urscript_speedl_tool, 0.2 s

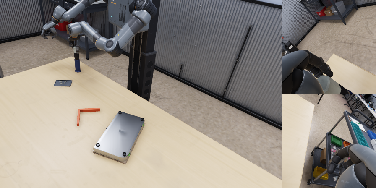R -661 639 1572, 0 100 0, -91 0 -42, 15, tips 17 25 107, 26 68 109, 6 43 75, -13 41 67. L -430 666 1463, 1 100 -1, 46 -1 -89, 54, tips 17 -11 124, 27 -82 125, 6 -82 125, -13 -41 66. Base. Camera 848, 5 57 82, 100 -9 0

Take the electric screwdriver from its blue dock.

speedl(in_tool([0.000, 0.000, 0.000, 0.00, 0.00, 0.00]), a=5) # right
rq_move(216) # right
set_thumb([0.000, 0.000, 0.000]) # right
set_index([0.000, 0.000, 0.000]) # right
set_middle([0.000, 0.000, 0.000]) # right
set_ring([0.000, 0.000, 0.000]) # right
speedl(in_tool([-0.002, 0.003, 0.108, 0.00, 0.00, 0.00]), a=5) # left
rq_move(111) # left
set_thumb([0.000, 0.000, 0.000]) # left
set_index([0.000, 0.000, 0.000]) # left
set_middle([0.000, 0.000, 0.000]) # left
set_ring([0.000, 0.000, 0.000]) # left
set_base([0.000, 0.000, 0.00])
